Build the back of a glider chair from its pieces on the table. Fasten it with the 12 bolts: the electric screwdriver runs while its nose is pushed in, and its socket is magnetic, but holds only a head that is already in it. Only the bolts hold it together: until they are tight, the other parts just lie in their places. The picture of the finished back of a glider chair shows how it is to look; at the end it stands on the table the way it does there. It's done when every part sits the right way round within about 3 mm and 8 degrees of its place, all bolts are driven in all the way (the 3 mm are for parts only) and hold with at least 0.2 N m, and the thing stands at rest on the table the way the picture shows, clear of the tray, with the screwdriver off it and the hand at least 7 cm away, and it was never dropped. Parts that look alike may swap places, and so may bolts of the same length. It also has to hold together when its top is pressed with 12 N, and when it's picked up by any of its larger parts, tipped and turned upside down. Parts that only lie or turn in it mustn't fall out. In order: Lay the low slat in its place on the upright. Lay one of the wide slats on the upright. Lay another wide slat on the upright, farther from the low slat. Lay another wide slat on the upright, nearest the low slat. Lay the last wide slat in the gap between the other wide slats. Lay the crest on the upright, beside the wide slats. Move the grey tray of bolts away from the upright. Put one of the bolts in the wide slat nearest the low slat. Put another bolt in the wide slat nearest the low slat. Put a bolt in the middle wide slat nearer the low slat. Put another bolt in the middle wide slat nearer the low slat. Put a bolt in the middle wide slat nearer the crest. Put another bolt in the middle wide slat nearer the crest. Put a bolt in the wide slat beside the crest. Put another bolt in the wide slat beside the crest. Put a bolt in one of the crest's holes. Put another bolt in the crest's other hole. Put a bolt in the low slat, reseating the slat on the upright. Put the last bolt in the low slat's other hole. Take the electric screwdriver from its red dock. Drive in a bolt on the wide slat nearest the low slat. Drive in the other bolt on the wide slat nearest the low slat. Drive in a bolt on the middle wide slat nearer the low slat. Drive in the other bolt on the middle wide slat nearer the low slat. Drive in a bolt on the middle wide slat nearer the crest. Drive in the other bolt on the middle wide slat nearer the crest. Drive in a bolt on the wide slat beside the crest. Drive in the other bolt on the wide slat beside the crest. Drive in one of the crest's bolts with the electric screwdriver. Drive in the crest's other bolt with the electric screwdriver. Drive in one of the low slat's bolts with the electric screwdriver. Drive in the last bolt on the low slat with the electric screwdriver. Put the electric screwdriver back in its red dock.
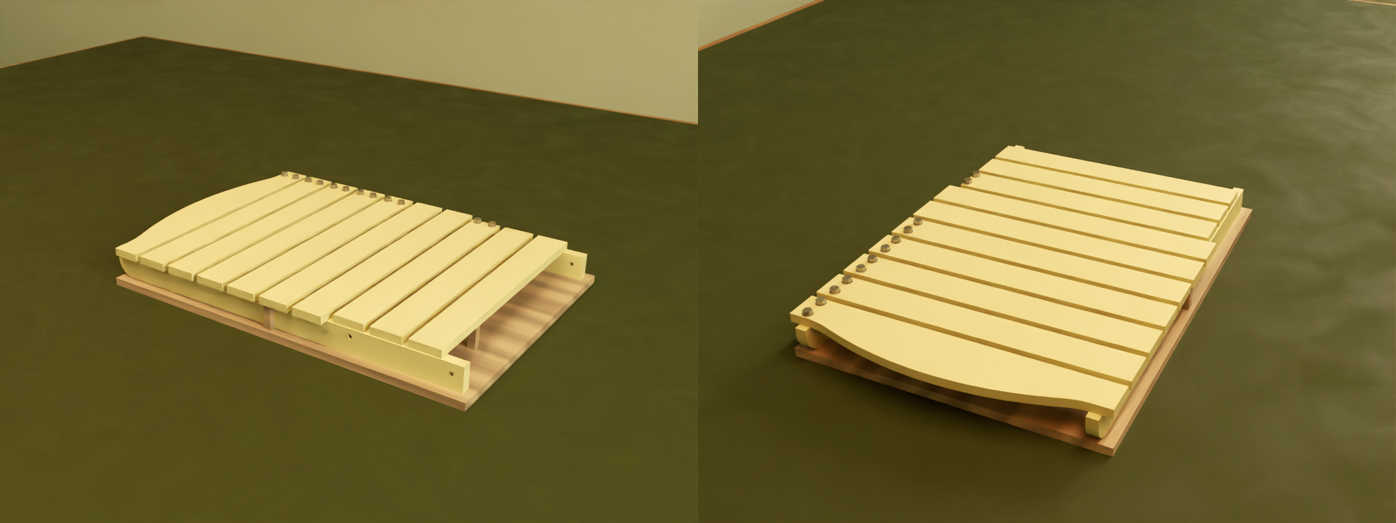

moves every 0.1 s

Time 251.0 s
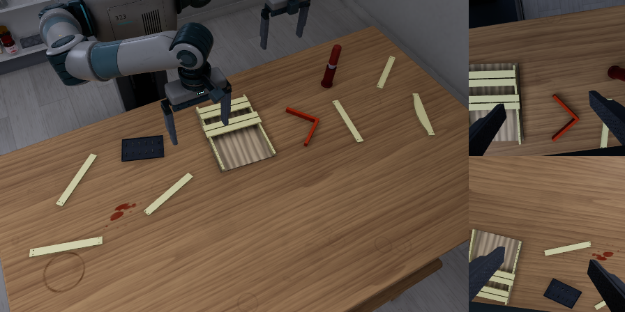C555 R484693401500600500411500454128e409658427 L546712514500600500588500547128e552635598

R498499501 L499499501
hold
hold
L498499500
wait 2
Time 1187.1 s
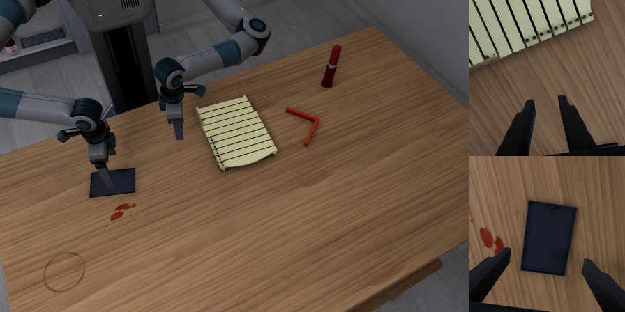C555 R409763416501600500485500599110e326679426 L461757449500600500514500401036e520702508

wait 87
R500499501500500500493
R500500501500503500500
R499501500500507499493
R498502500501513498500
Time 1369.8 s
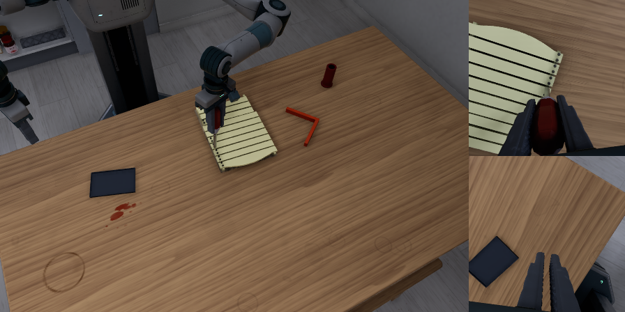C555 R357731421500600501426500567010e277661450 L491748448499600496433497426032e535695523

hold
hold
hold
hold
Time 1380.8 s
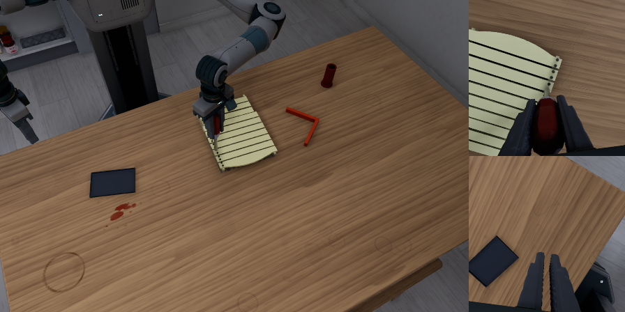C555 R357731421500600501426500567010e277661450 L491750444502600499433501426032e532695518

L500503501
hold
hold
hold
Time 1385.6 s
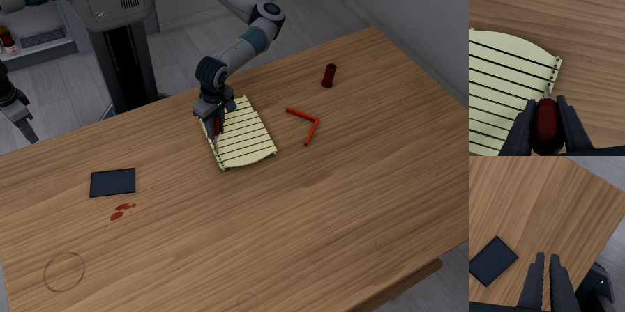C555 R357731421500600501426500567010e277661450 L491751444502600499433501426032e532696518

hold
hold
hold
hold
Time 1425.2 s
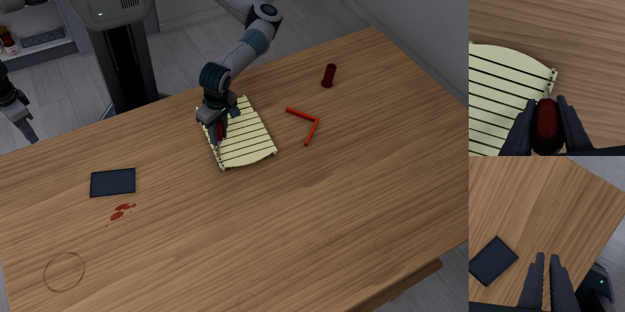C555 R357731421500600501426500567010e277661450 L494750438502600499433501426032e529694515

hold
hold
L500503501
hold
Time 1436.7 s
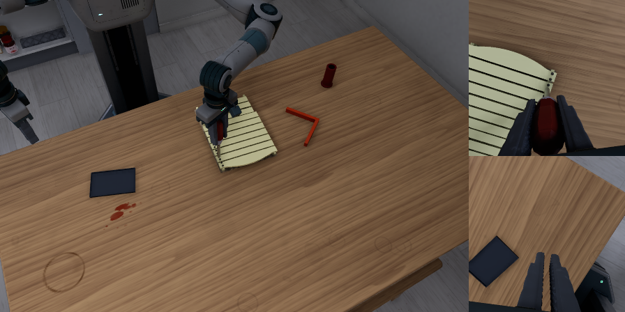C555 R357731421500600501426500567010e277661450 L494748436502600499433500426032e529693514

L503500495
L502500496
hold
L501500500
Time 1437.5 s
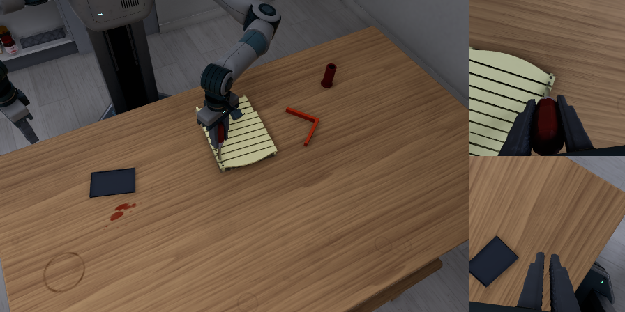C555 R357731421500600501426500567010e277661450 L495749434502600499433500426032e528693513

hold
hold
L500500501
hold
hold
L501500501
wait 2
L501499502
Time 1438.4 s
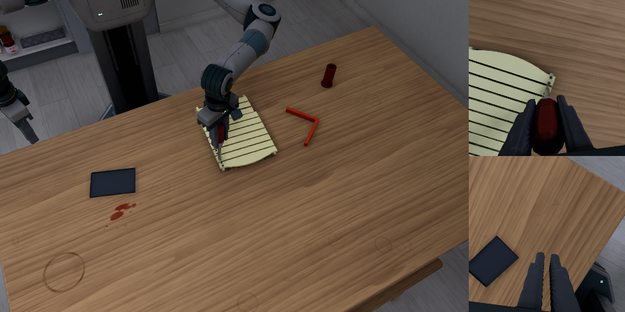C555 R357731421500600501426500567010e277661450 L495749434502600499433500426032e527693513

hold
hold
L500500501
hold
L501499501
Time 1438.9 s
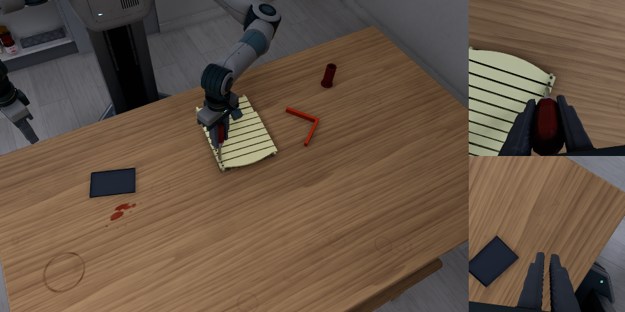C555 R357731421500600501426500567010e277661450 L495749434502600499433500426032e528693513

hold
hold
hold
hold
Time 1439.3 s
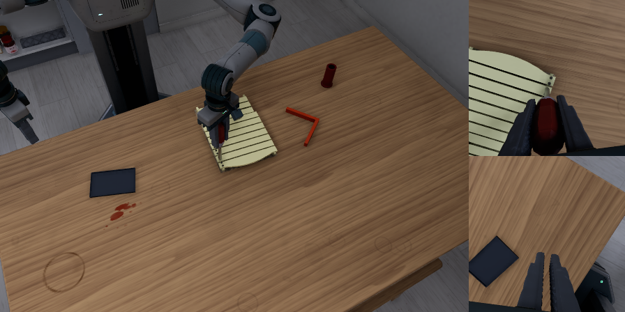C555 R357731421500600501426500567010e277661450 L495749434502600499433500426032e528693513

hold
hold
hold
Le500497498
hold
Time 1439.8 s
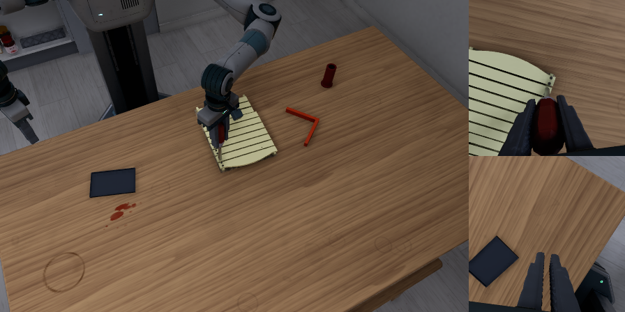C555 R357732421500600501426500567010e277661450 L495749434502600499433500426032e528692513

hold
hold
hold
hold
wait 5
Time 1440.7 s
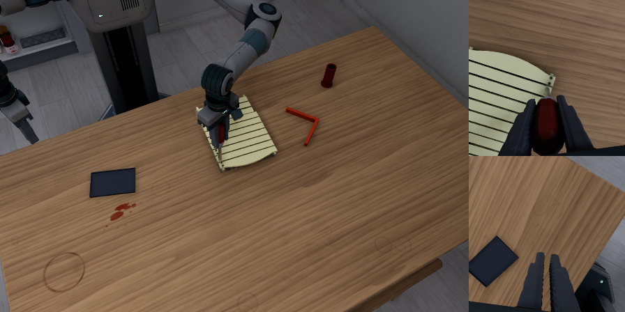C555 R357731421500600501426500567010e277662450 L495749434502600499433500426032e528692513

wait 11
L500500502
L500501502
L500502502
L500503501
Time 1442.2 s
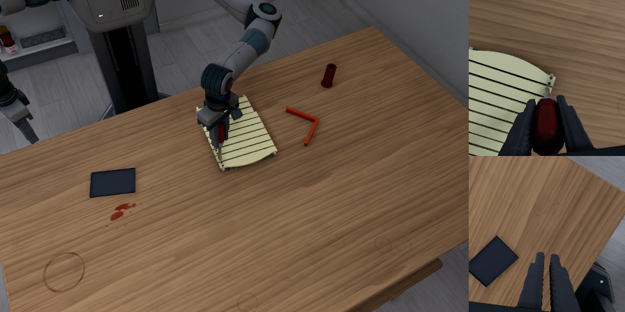C555 R357731421500600501426500567010e277662450 L495749435502600498433500426032e528692513

hold
L500503501
L500503502
hold
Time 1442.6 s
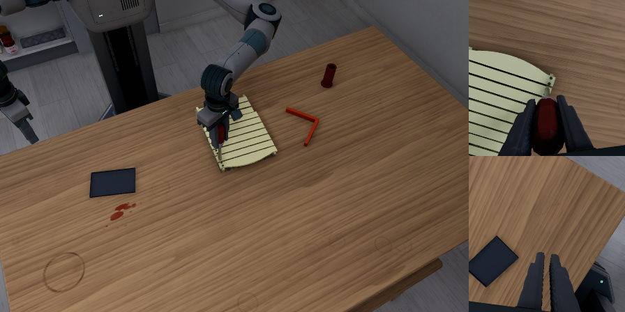C555 R357731421500600501426500567010e277662450 L495749434502600499433500426032e528692513

hold
L500503502
hold
L500503501
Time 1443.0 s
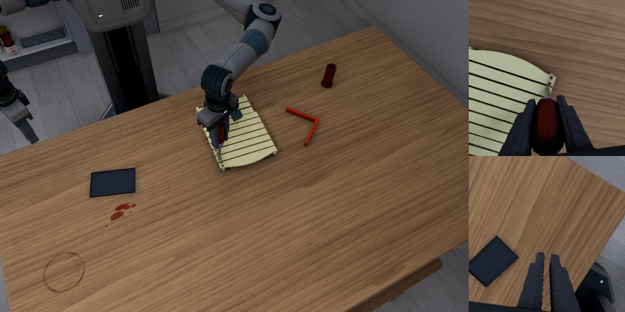C555 R357731421500600501426500567010e277662450 L495750435502600499433501426032e528692513

hold
hold
hold
L500503501
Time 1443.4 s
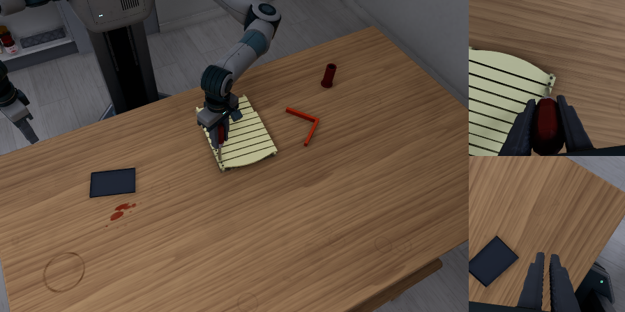C555 R357731421500600501426500567010e277662450 L495750434502600499433501426032e528692513

hold
hold
L500503502
hold
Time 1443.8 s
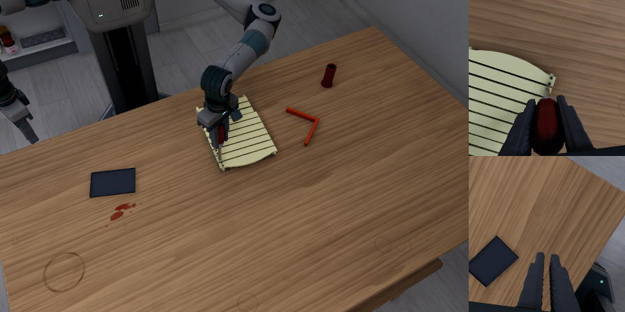C555 R357731421500600501426500567010e277662450 L495750435502600499433501426032e528692513

hold
L501503501
hold
L500503501
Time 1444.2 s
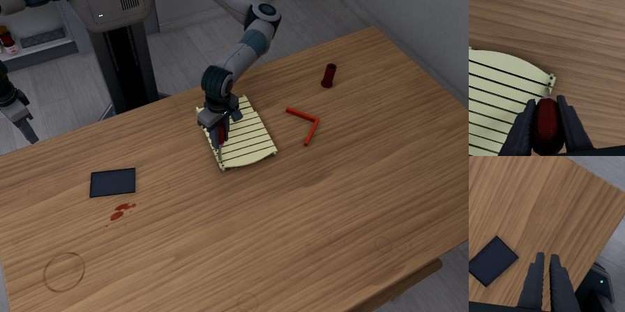C555 R357731421500600501426500567010e277662450 L495750435502600499433501426032e528692513

hold
hold
L500503501
hold
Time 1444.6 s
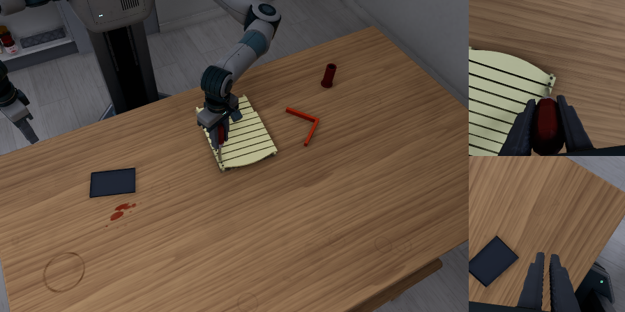C555 R357731421500600501426500567010e277662450 L495750434502600499433501426032e528693513

hold
L500503502
hold
hold
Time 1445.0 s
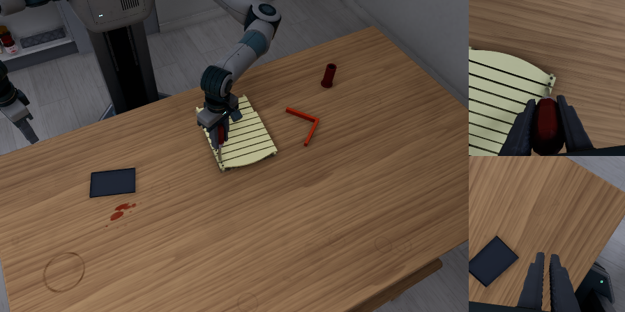C555 R357731421500600501426500567010e277662450 L495750435502600499433501426032e528693513

L500504501
hold
L500503501
hold
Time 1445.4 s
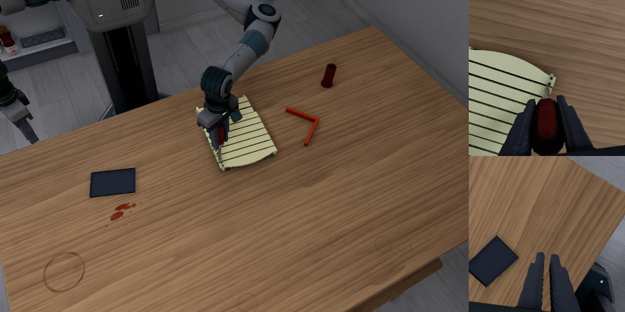C555 R357731421500600501426500567010e277662450 L495751435502600499433501426032e528693513

hold
hold
L500503501
hold
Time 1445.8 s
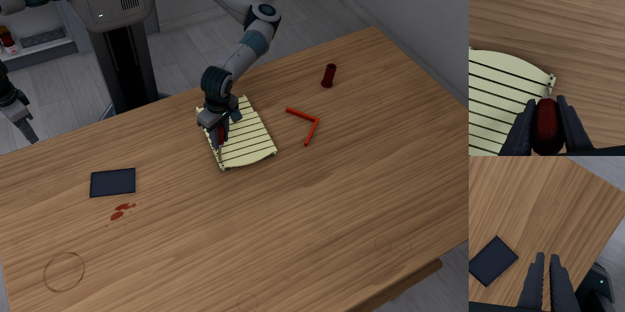C555 R357731421500600501426500567010e277662450 L495751434502600499433501426032e528693513

hold
L500503502
hold
hold
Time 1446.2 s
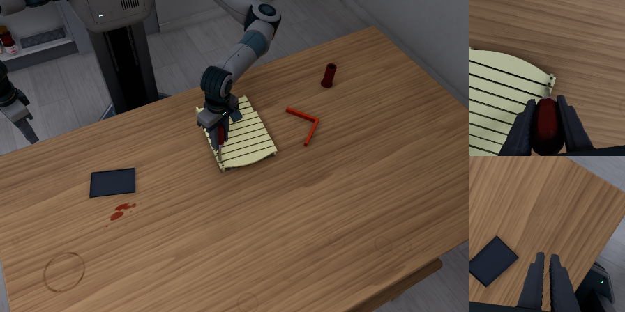C555 R357731421500600501426500567010e277662450 L495751435502600499433501426032e528693513

L501503501
hold
L500503501
hold
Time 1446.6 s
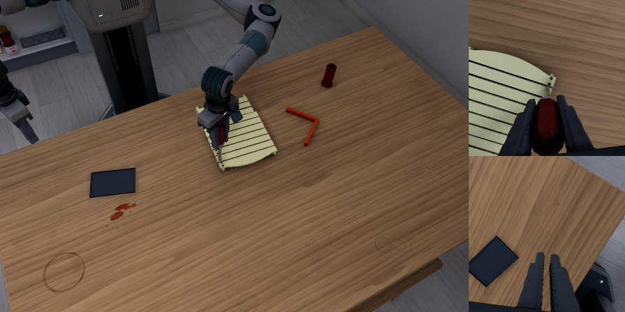C555 R357731421500600501426500567010e277662450 L495751434502600499433501426032e528693513

hold
L500503501
hold
hold
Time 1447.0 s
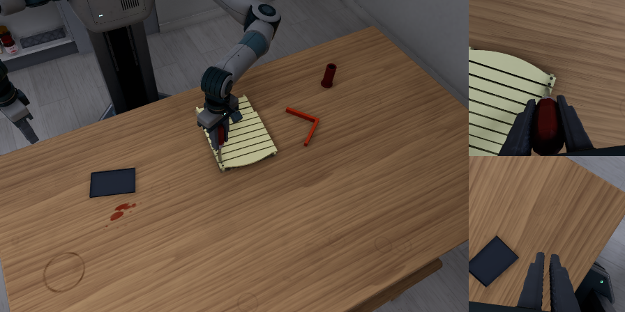C555 R357731421500600501426500567010e277662450 L495751434502600499433501426032e528693513

hold
hold
L500503502
hold
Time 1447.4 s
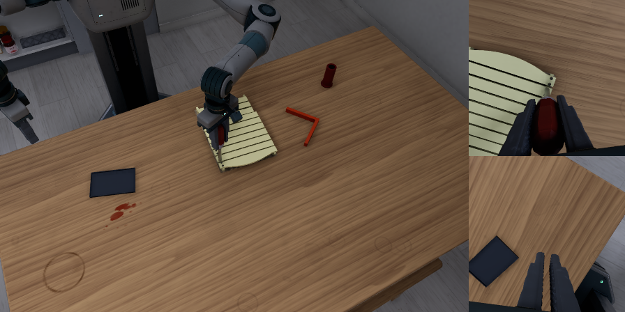C555 R357731421500600501426500567010e277662450 L495751435502600499433501425032e528693513

hold
hold
L500503501
hold
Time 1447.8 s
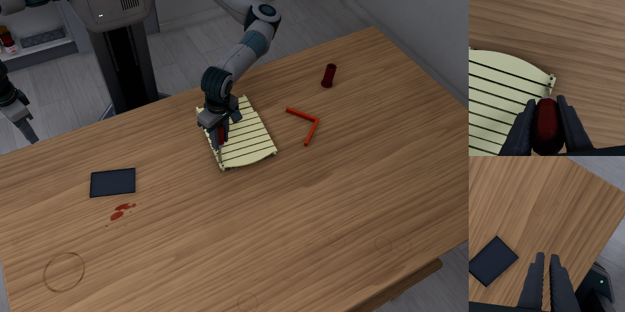C555 R357731421500600501426500567010e277662450 L495751435502600499433501426032e528693513

hold
hold
hold
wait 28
L500501501
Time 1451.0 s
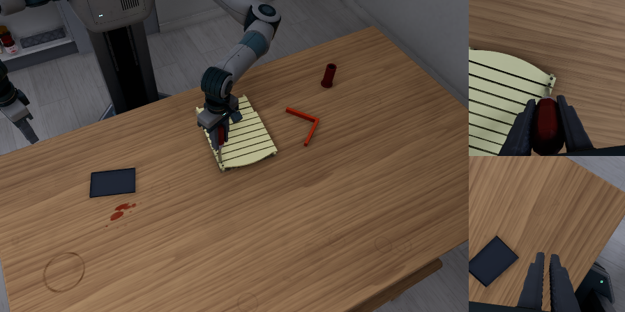C555 R357731421500600501426500567010e277662450 L495751434502600499433501426032e528693513

L501499502499500501500
L503499504496500503500
L505500507493500506500
L508502510489500510500
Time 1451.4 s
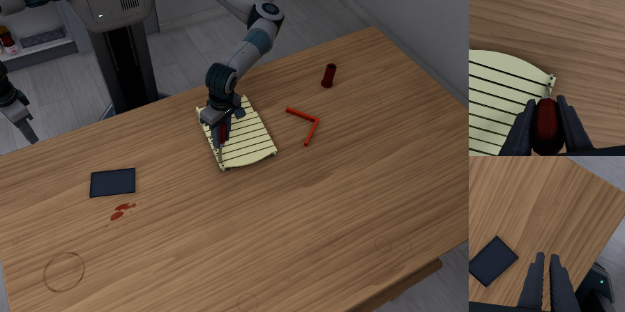C555 R357731421500600501426500567010e277662450 L496751436498600494433494426032e531694516

L510502512487500512500
L511503513487500512500
L510503511488500511500
L508503509491501508500
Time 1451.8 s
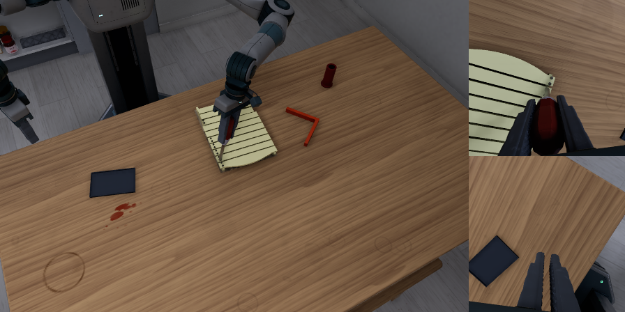C555 R357731421500600501426500567010e277662450 L500751440483596477436472429032e541700532

L506502506494500505500
L503501504497500502500
L501499501500500500500
L498497498503500497500
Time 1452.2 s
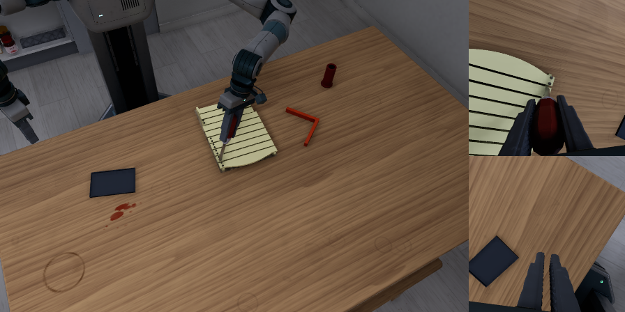C555 R357731421500600501426500567010e277662450 L500751440480594474437467430032e543702537

L496494496506500494500
L493492492509500491500
L492490490511500489500
L491489489511500489500
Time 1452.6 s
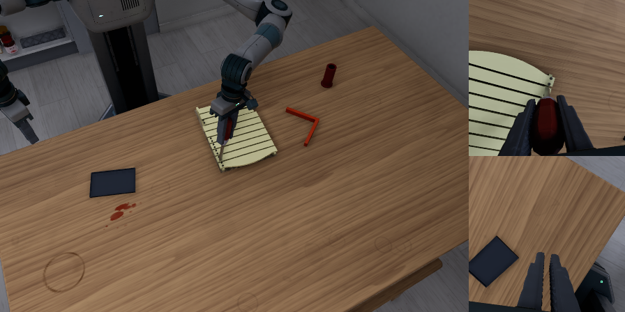C555 R357731421500600501426500567010e277662450 L498750437490599486434483427032e538698527

L492491491511500489500
L493493492510500490500
L495495494507500492500
L497496497504500495500
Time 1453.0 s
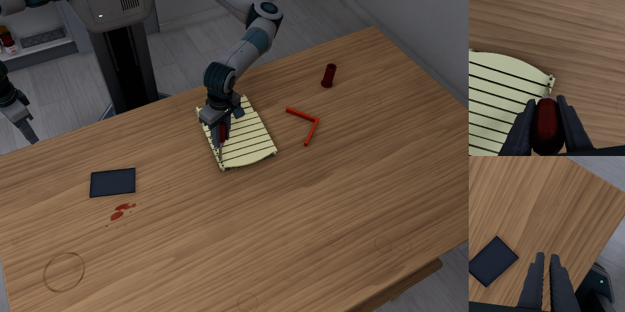C555 R357732421500600501426500567010e277662450 L496748434502600498433499426032e529692514

L499497500
hold
hold
hold
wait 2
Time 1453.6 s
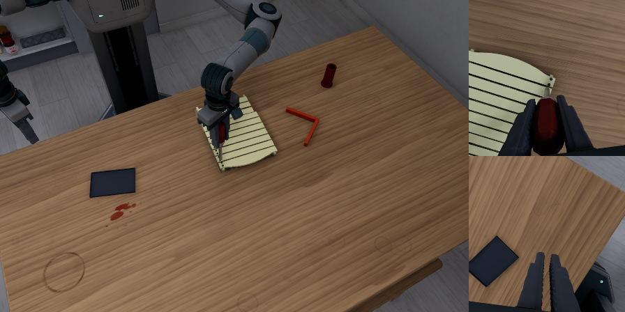C555 R357731421500600501426500567010e277662450 L495748434503600498433501426032e528691513

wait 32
L501498501
L501499498
L502500495
L502501494
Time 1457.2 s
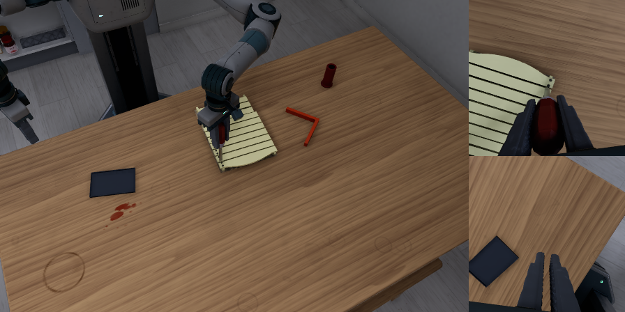C555 R357731421500600501426500567010e277662450 L496748433502600499433501426032e527691512

L502501495
L501501498
L501501500
L501501501
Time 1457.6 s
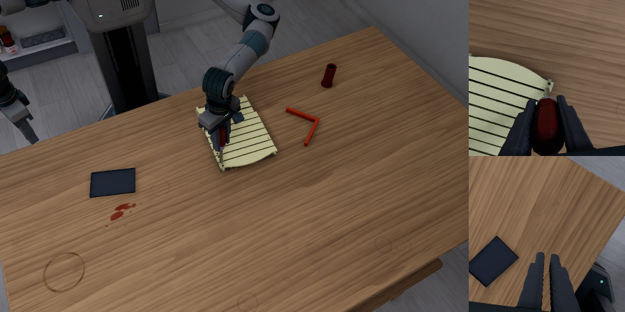C555 R357731421500600501426500567010e277662450 L496749431502600498433500426032e526691511

hold
hold
L500500501500500500500
hold
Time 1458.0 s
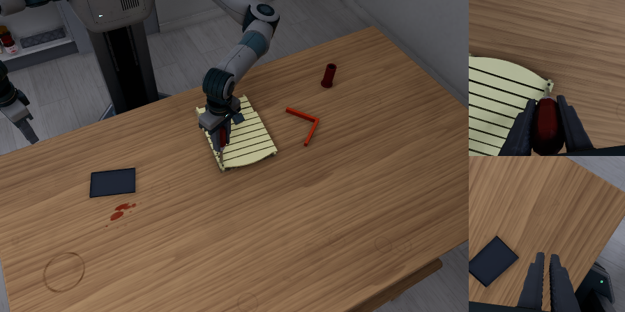C555 R357732421500600501426500567010e277662450 L496749431502600499433501426032e526691511

hold
L501499501
L501499502
hold
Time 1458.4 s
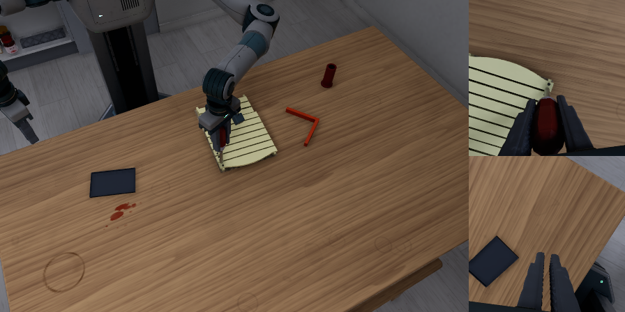C555 R357731421500600501426500567010e277662450 L496749431502600499433501426032e526691511

L500500502
hold
L500500501
hold
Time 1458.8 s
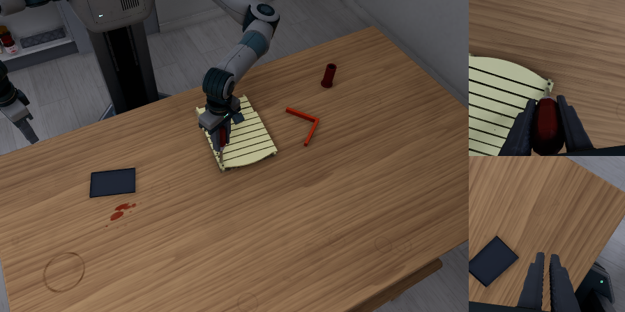C555 R357731421500600501426500567010e277662450 L496749431502600498433500426032e526691511

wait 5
L500499501
hold
hold
hold
hold
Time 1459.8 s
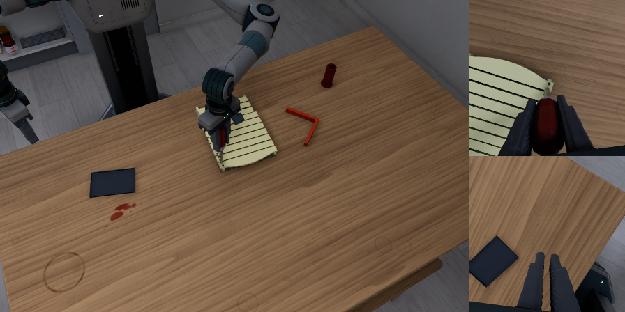C555 R357731421500600501426500567010e277662450 L496749431502600499433501426032e526691511

Le500496500
hold
hold
hold
hold
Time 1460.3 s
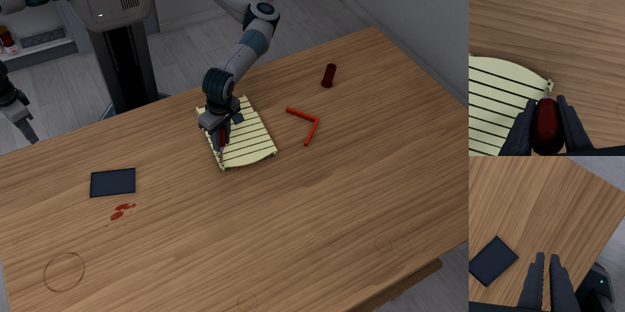C555 R357731421500600501426500567010e277662450 L496749431502600499433501426032e526690511

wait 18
L501500501
L501502501
hold
L500503501
hold
L500503501
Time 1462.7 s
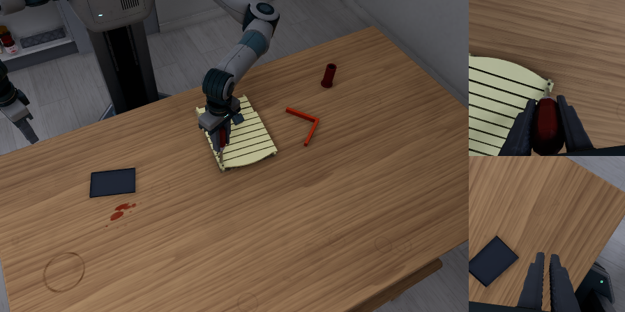C555 R357731421500600501426500567010e277662450 L496750431502600499433501426032e526690511

hold
hold
L501503501
hold
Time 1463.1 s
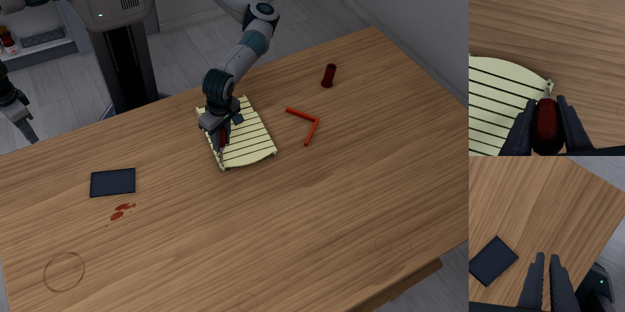C555 R357731421500600501426500567010e277662450 L496750431502600499433501426032e526690511

hold
hold
L500503502
hold
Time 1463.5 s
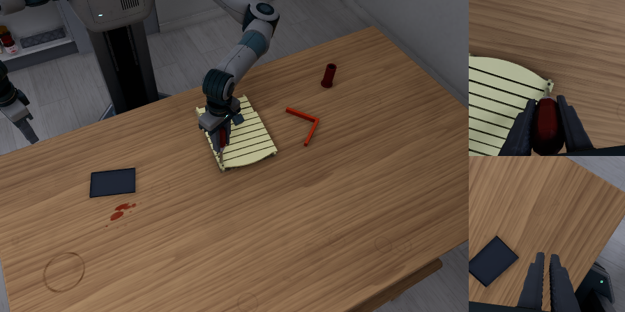C555 R357731421500600501426500567010e277662450 L496750431502600499433501426032e526691511

hold
L501503501
hold
hold
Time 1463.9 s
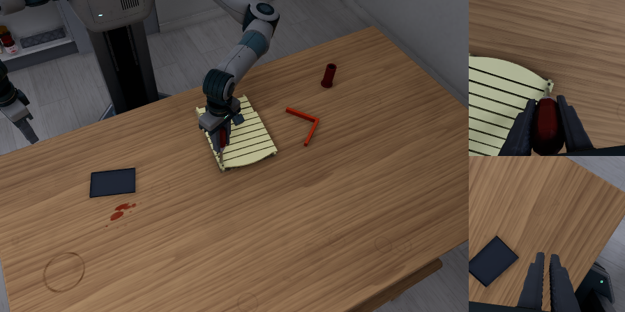C555 R357731421500600501426500567010e277662450 L496750431502600499433501426032e526691511

L500503501
hold
hold
hold
